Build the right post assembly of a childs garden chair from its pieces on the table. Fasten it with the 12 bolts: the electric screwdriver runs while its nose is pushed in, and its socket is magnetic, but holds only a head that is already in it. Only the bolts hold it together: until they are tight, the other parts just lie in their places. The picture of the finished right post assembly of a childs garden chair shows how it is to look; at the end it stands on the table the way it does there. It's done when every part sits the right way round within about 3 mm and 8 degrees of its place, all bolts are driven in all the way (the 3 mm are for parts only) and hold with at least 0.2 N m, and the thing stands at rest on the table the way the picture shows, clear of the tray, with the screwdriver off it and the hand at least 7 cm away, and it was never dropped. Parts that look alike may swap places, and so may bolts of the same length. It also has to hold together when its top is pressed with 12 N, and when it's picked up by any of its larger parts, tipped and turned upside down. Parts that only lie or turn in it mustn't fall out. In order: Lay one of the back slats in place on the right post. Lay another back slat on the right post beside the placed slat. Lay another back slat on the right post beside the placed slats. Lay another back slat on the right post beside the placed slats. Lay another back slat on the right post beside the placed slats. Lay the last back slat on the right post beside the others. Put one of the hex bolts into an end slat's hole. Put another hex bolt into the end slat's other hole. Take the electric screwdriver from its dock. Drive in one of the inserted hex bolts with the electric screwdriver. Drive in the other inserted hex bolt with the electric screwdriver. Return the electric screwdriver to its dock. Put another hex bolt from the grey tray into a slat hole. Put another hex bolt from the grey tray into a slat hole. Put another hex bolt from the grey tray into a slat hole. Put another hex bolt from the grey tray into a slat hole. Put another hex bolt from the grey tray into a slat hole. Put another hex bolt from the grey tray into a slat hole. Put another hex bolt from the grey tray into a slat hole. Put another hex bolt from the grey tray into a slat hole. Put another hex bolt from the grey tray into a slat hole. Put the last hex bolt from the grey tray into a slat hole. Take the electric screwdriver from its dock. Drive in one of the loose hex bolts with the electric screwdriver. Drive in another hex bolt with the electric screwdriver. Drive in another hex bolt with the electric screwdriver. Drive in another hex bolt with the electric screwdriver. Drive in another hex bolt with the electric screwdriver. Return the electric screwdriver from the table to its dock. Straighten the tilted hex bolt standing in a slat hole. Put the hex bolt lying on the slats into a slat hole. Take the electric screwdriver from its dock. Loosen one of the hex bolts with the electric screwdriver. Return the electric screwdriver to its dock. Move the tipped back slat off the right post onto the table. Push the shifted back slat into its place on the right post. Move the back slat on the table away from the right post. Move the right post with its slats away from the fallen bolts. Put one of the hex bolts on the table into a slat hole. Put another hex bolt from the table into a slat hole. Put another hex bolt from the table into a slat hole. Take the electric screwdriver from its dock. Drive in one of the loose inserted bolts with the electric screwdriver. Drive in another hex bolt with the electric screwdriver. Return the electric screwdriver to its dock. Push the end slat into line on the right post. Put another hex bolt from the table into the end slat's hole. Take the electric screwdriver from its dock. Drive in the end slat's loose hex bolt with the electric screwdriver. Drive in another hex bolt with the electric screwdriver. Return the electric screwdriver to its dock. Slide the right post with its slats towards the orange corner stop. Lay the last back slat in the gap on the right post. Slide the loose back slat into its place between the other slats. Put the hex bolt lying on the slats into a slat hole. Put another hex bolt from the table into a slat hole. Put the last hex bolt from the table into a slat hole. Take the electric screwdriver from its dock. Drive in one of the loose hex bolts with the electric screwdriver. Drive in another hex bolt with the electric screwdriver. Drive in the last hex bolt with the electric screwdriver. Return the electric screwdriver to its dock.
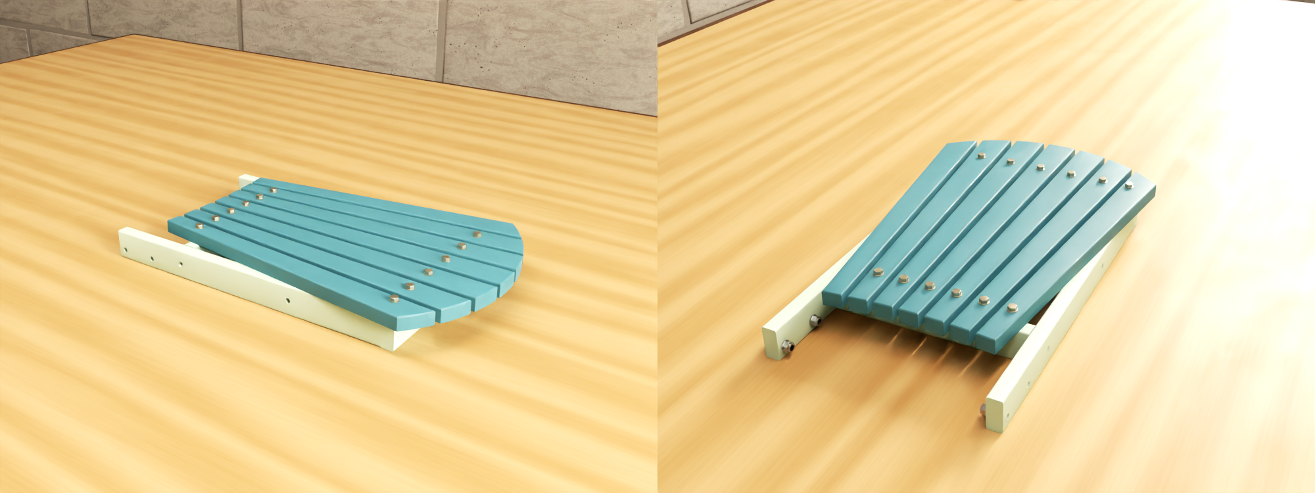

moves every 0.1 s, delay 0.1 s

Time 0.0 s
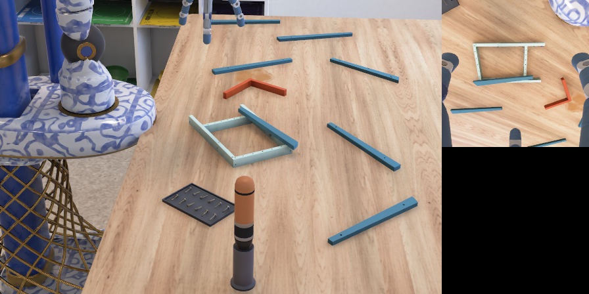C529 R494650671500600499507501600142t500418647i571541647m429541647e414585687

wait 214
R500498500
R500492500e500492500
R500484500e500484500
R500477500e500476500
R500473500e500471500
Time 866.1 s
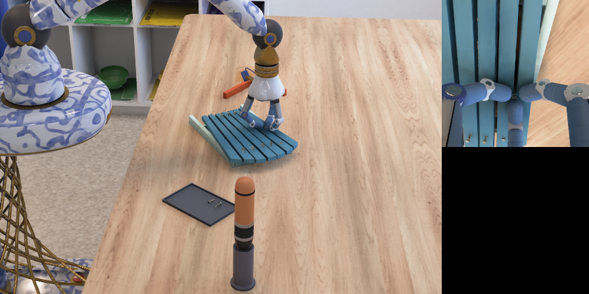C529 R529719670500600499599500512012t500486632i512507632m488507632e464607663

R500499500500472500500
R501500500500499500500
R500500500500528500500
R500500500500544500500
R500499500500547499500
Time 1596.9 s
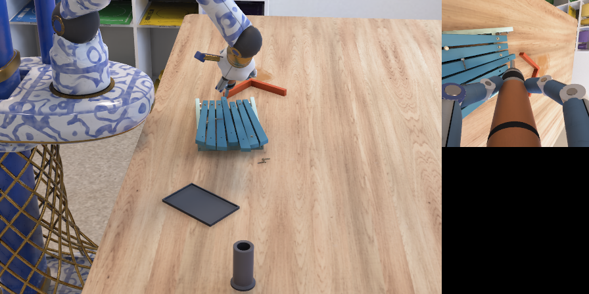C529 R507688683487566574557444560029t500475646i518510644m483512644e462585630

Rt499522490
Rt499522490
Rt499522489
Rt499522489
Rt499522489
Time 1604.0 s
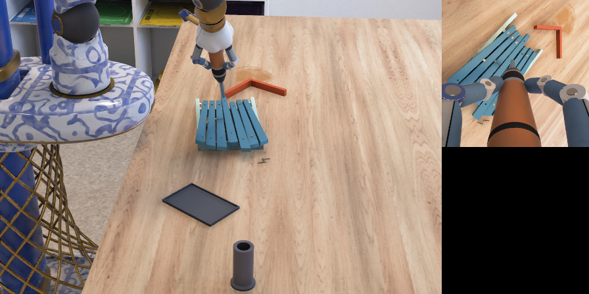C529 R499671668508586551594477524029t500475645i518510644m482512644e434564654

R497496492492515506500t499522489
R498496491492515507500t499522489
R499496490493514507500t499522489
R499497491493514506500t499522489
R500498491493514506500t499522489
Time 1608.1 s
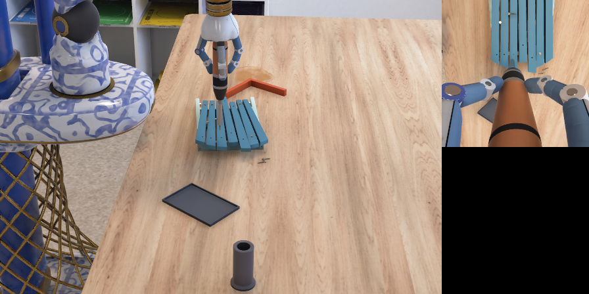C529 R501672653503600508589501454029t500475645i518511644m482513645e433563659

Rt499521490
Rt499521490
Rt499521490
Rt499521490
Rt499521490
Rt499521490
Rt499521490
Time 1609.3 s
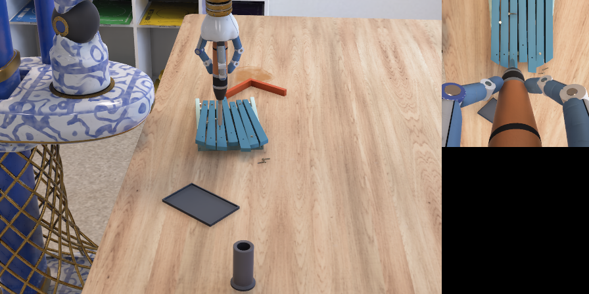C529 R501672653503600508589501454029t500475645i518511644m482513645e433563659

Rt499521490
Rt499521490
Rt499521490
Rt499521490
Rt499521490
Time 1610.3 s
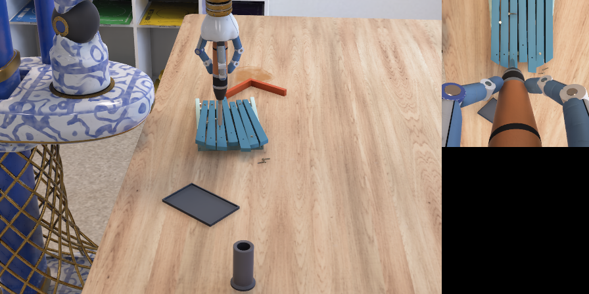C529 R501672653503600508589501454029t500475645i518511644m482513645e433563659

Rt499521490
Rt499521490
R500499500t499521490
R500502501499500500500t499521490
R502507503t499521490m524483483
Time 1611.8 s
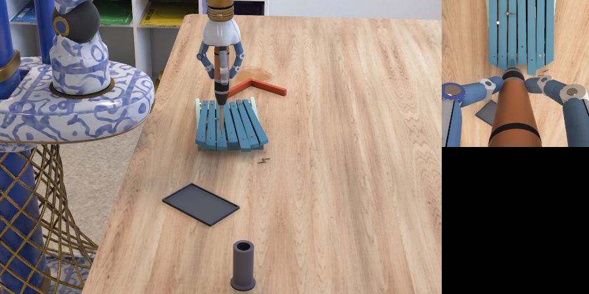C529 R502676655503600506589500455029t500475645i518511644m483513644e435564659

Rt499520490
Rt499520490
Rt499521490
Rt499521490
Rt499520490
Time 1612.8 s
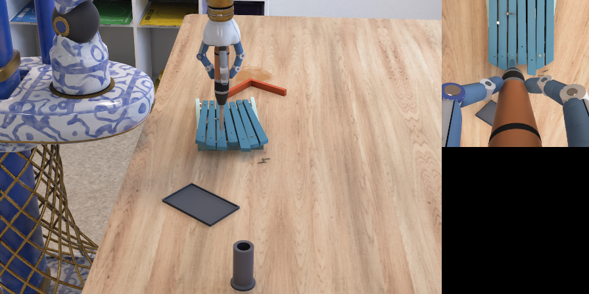C529 R502676655503600506589500455029t500475645i518511644m483513644e435564659

Rt499521490
Rt499521490
Rt499521490
Rt499521490
Rt499521490
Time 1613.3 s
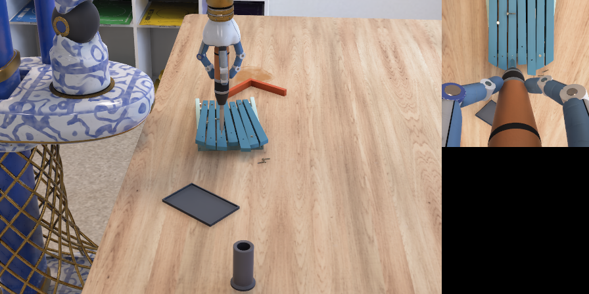C529 R502676655503600506589500455029t500475645i518511644m483513644e435564659

Rt499521490
Rt499521490
Rt499521490
Rt499520490
Rt499520490
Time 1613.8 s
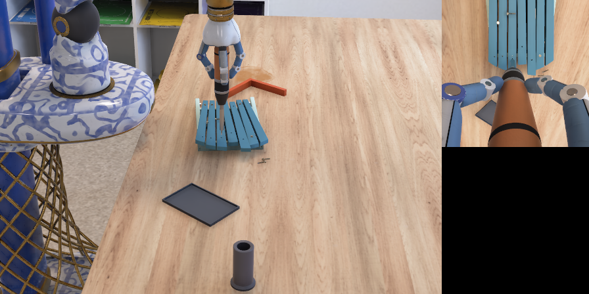C529 R502676655503600506589500455029t500475645i518511644m483513644e435564659

Rt499521491
Rt499521491
Rt499521490
Rt499521490
Rt499521490
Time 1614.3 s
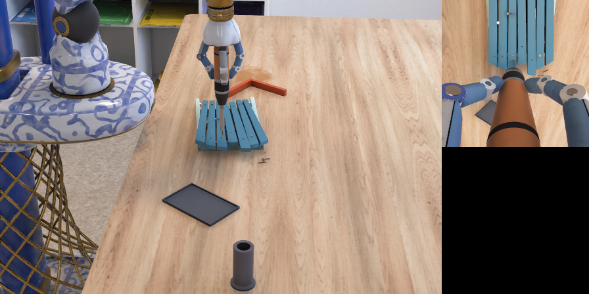C529 R502676655503600506589500455029t500475645i518511644m482512644e435564659

Rt499521490
Rt499521490
Rt499521490
Rt499521490
Rt499521490
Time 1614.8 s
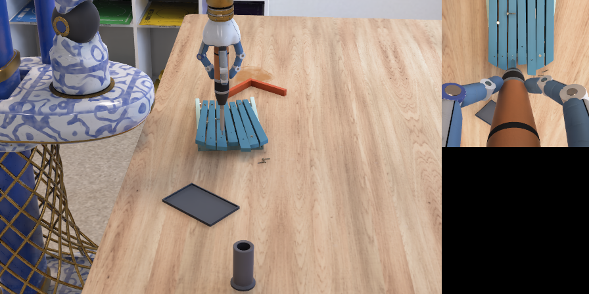C529 R502676655503600506589500455029t500475645i518511644m482512644e435564659

Rt499521490
Rt499521490
Rt499521490
Rt499521490
Rt499521490
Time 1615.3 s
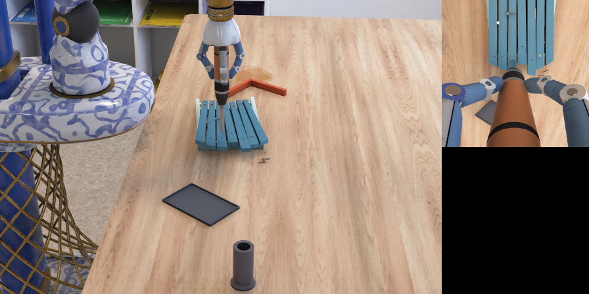C529 R502676655503600506589500455029t500475645i518511644m482512644e435564659

Rt499521490
Rt499521490
Rt499521490
Rt499521490
Rt499521490
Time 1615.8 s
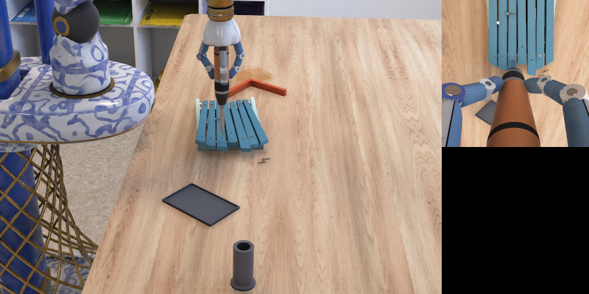C529 R502676655503600506589500455029t500475645i518511644m482512644e435564659

Rt499521490
Rt499521490
Rt499521490
Rt499521490
Rt499521490
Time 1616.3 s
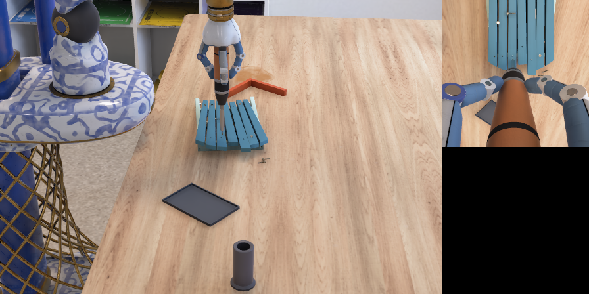C529 R502676655503600506589500455029t500475645i518511644m482512644e435564659

R500499501t499521490
R500500502t499521490
R500501504t499521490
R499501504t499521490
R499501502t499521490
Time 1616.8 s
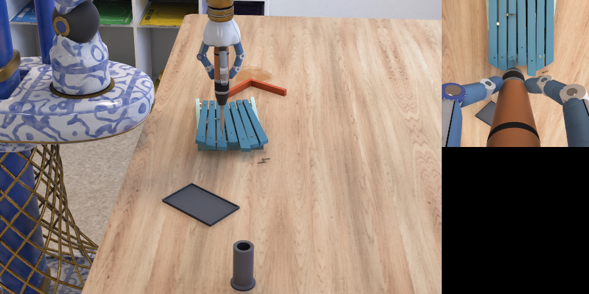C529 R502676655502600506589500455029t500475645i518511644m482512644e436564659

R500500501t499521490
R500500500t499521490
R500500500t499521490
R500500500t499521490
R500500500t499521490
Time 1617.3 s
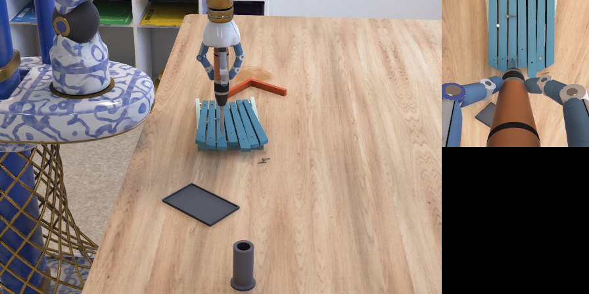C529 R502677656503600506589500455029t500475645i518511644m482512644e436564659

R500500500t499521490
R499500500t499521490
R499500500t499521490
R499501500t499521490
R500501500t499521490
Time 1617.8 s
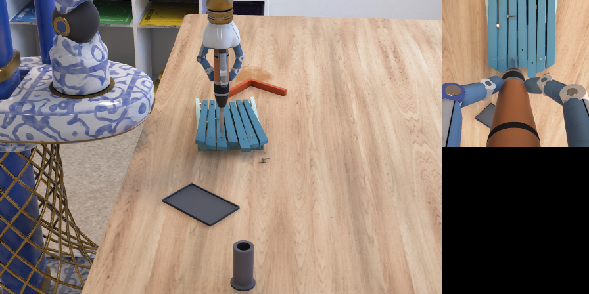C529 R502678656503600506589500455029t500475645i518511644m482512644e437564658

R500501500t499521490
R500498500t499521490
Rt499521490
Rt499521490
Rt499521490
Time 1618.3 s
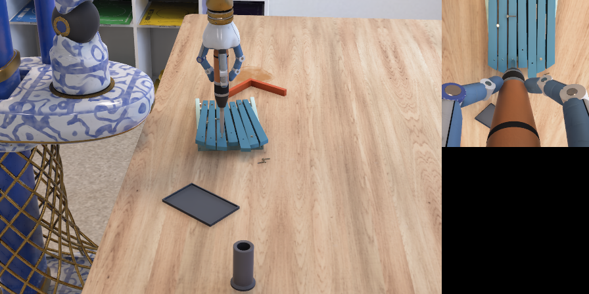C529 R502678656503600506589500455029t500475645i518510644m483512644e437564658

Rt499521490
Rt499521490
Rt499521490
Rt499521490
Rt499521490
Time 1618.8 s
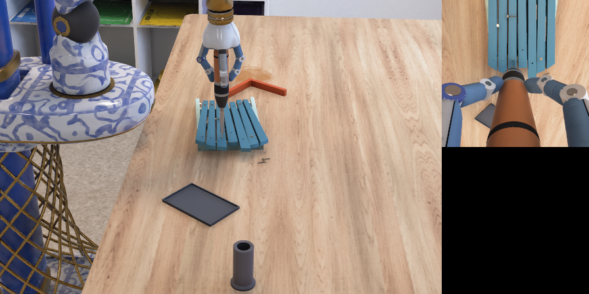C529 R502678656503600506589500455029t500475645i518510644m483512644e437564658

Rt499521490
Rt499521490
Rt499521490
Rt499521490m523483484
Rt499521490
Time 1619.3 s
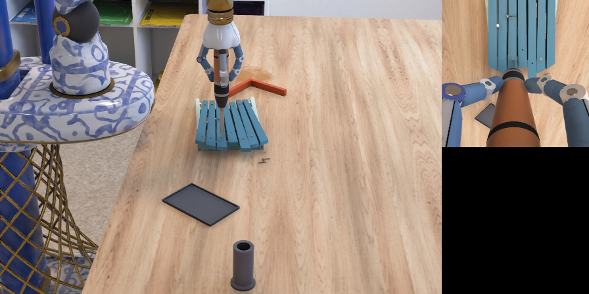C529 R502678656503600506589500455029t500475645i518510644m483512644e437564658

Rt499521490
Rt499521490
Rt499521490
Rt499521490
Rt499521490
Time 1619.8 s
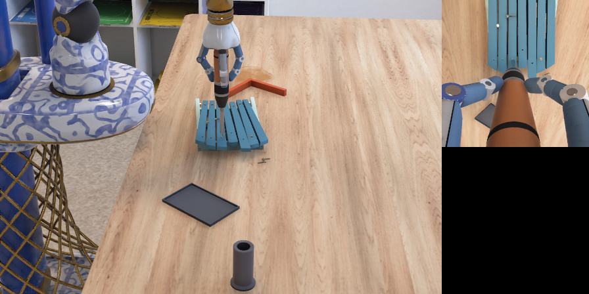C529 R502678656503600506589500455029t500475645i518510644m483512644e437564658

Rt499521490
Rt499521490
Rt499521490
Rt499521490
Rt499521490
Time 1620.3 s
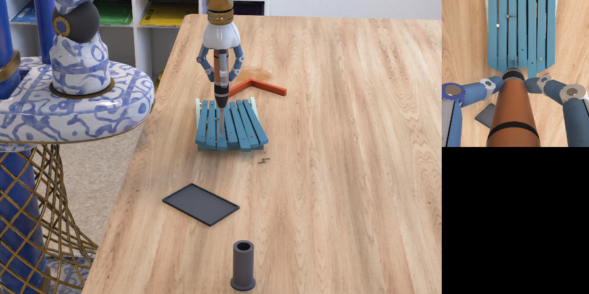C529 R502678656503600506589500455029t500475645i518510644m483512644e437564658

Rt499521490
Rt499521490
Rt499521490
Rt499521490
Rt499521490
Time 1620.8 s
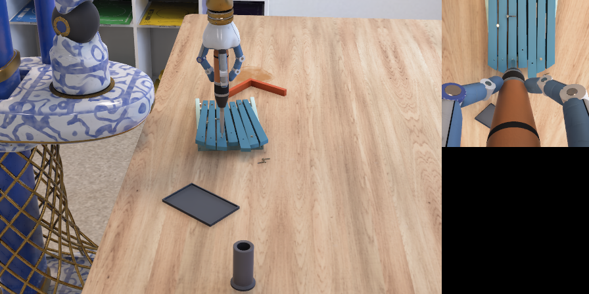C529 R502678656503600506589500455029t500475645i518510644m483512644e437564658

Rt499521490
Rt499521490
Rt499521490
Rt499521490
Rt499521490
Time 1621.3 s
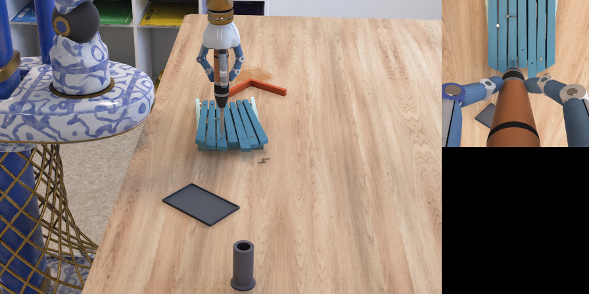C529 R502678656503600506589500455029t500475645i518510644m483512644e437564658

Rt499521490
Rt499521490
Rt499521490
Rt499521490
Rt499521490
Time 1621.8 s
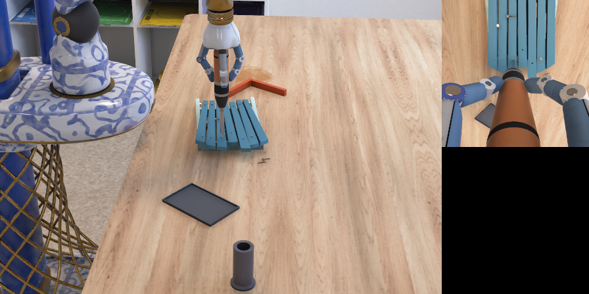C529 R502678656503600506589500455029t500475645i518510644m483512644e437564658

Rt499521490
Rt499521490
Rt499521490
Rt499521490
Rt499521490
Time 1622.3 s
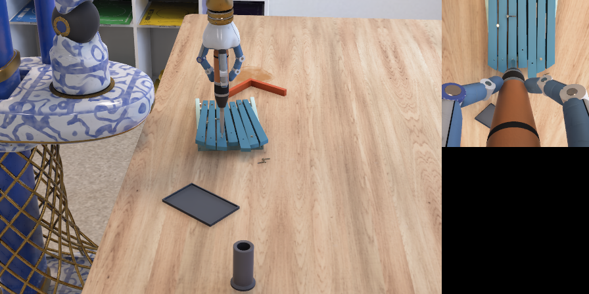C529 R502678656503600506589500455029t500475645i518510644m483512644e437564658

Rt499521490
Rt499521490
Rt499521490
Rt499521490
Rt499521490
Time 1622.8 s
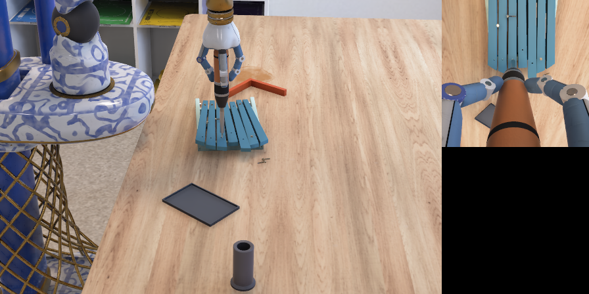C529 R502678656503600506589500455029t500475645i518510644m483512644e437564658

Rt499521490
Rt499521490
R500497500t499521490
R500496499t499521490
R500496498t499521490
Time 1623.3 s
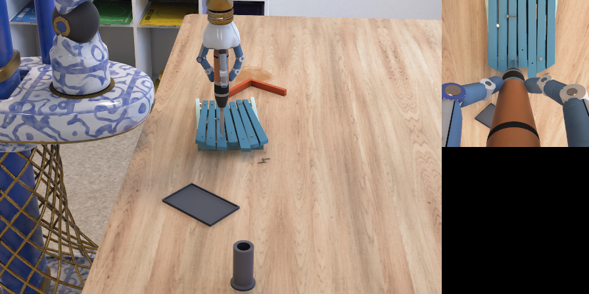C529 R502678656503600506589500455029t500475645i518510644m483512644e437564658

R500496498t499521490
R500497498t499521490
R500497498t499521490
Rt499521490
Rt499521490
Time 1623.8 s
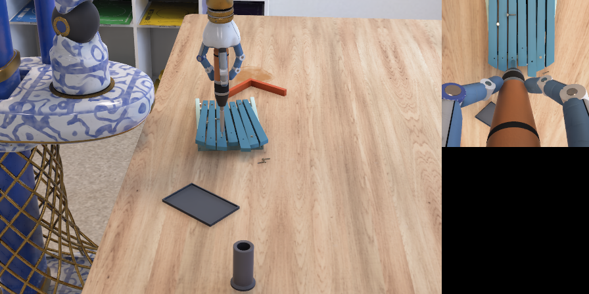C529 R502677655502600506589500455029t500475645i518510644m483512644e436564658

Rt499521489
Rt499521489
Rt499521490
Rt499521490
Rt499521490
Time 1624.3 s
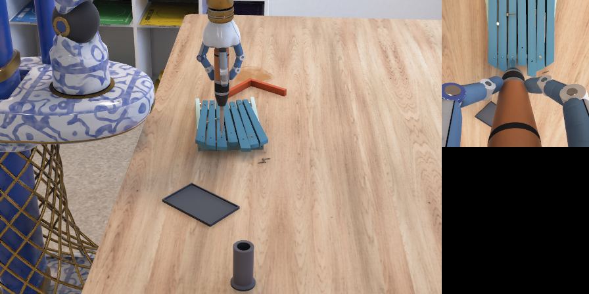C529 R502677655503600506589500455029t500475645i518511644m483513644e436564658

Rt499521490
Rt499521490
Rt499521490
Rt499521490
Rt499521490
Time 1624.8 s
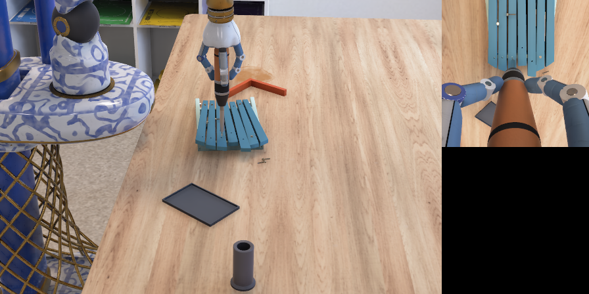C529 R502677655503600506589500455029t500475645i518511644m483513644e436564658

Rt499521490
Rt499521490
Rt499521490
Rt499521490
Rt499521490
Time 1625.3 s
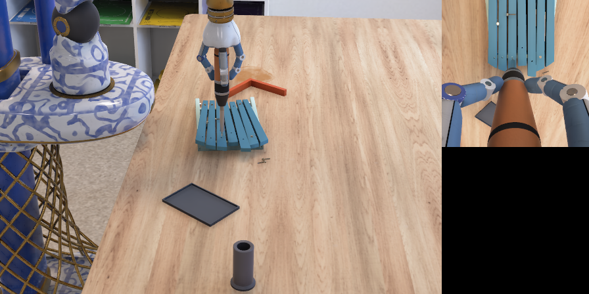C529 R502677655503600506589500455029t500475645i518511644m483513644e436564658

Rt499521490m522482484
Rt499521490
Rt499521490
Rt499521490
Rt499521490
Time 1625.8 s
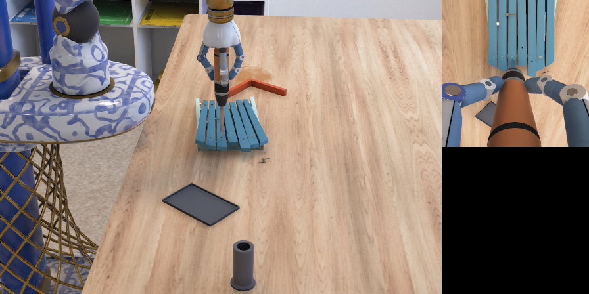C529 R502677655503600506589500455029t500475645i518511644m483512644e436564658

Rt499521490
Rt499521490
Rt499521490
Rt499521490
Rt499521490
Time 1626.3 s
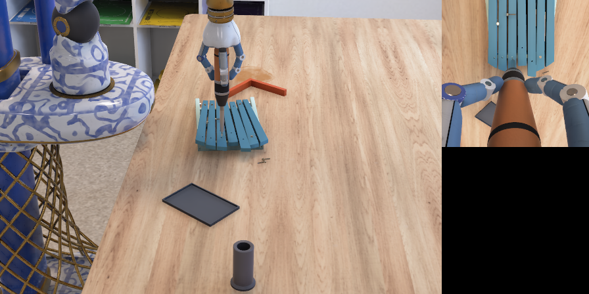C529 R502677655503600506589500455029t500475645i518511644m483512644e436564658

Rt499521490
Rt499521490
Rt499521490
Rt499521490
Rt499521490
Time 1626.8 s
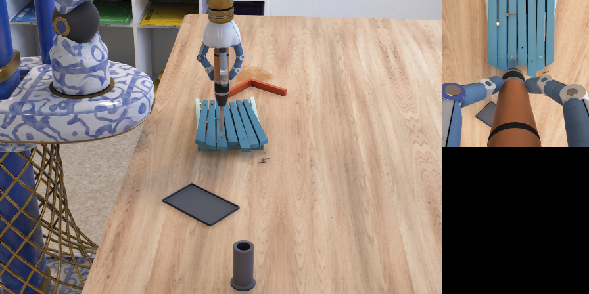C529 R502677655503600506589500455029t500475645i518511644m483512644e436564658

Rt499521490
Rt499521490
Rt499521490
Rt499521490
Rt499521490
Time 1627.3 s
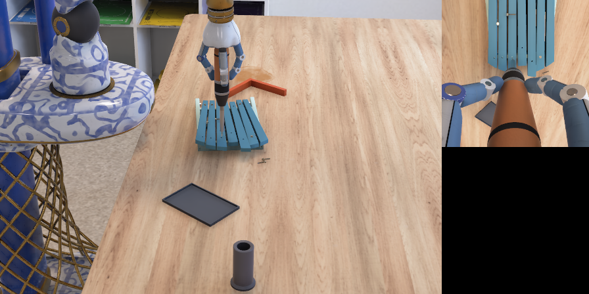C529 R502677655503600506589500455029t500475645i518511644m483512644e436564658

Rt499521490
Rt499521490
Rt499521490
R499499502t499521490
R498500503t499521490
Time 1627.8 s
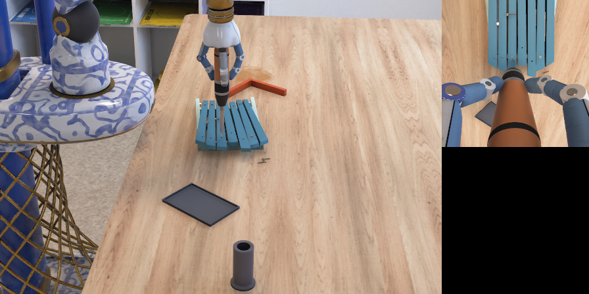C529 R502677655503600506589500455029t500475645i518511644m483512644e436564658

R499500503t499521490
R499500501t499521490
R499501500t499521490
Rt499521490
R500500500t499521490
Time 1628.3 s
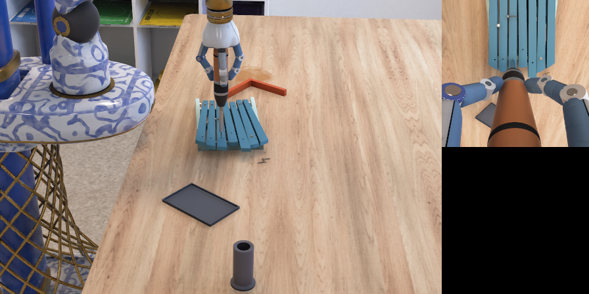C529 R501678656503600506589500455029t500475645i518511644m483512644e436564659

Rt499521490i480490489
R500500500t499521490
Rt499521490
R500500500t499521490m523483484
R500501500t499521490
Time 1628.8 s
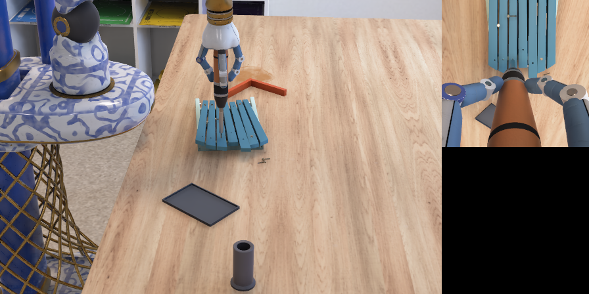C529 R501678656503600506589500455029t500475645i518511644m482512644e437564658

R500499500t499521490
Rt499521490
Rt499521490
Rt499521490
Rt499521490
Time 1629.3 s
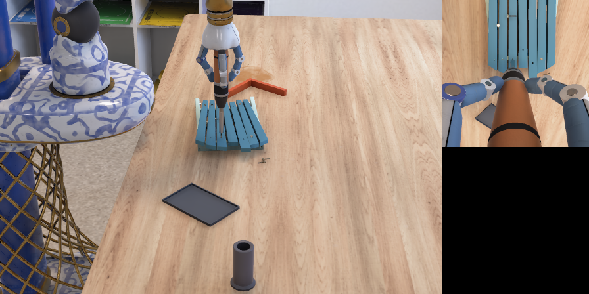C529 R501678656503600506589500455029t500475645i518511644m482513644e437564658

Rt499521490
Rt499521490
Rt499521490
Rt499521490i481489489
Rt499521490
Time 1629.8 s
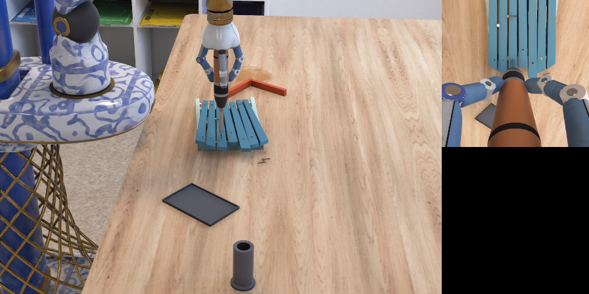C529 R501678656503600506589500455029t500475645i518511644m483513644e437564658

Rt499521490
Rt499521490
Rt499521490
Rt499521490
Rt499521490
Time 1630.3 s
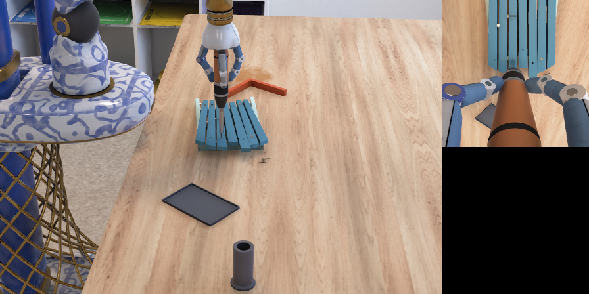C529 R501678656503600506589500455029t500475645i518511644m483513644e437564658

Rt499521490
Rt499521490
Rt499521490
Rt499521490
Rt499521490
